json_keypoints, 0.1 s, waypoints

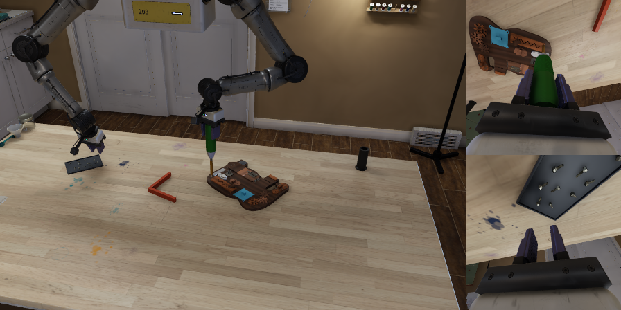R 112 -337 830, -36 -1 -93, -9 -99 5, 26. L 169 182 991, 2 -1 -100, -47 -88 0, 37. Base. Camera 1524 551 1780, -83 -17 -53, -20 98 0
{"right": {"points": [154.9, -336.2, 942.2, 113.7, -314.6, 829.2, 109.4, -360.4, 831.4]}, "left": {"points": [166.8, 183.2, 1111.0, 155.5, 157.1, 991.0, 182.0, 207.3, 991.0]}, "base": [0.0, 0.0, 0.000]}

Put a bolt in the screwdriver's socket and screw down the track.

{"right": {"points": [144.2, -354.7, 931.4, 99.9, -338.6, 818.7, 106.6, -384.2, 818.9]}, "left": {"points": [168.3, 183.2, 1112.8, 164.5, 173.8, 992.8, 173.9, 191.5, 992.8]}}
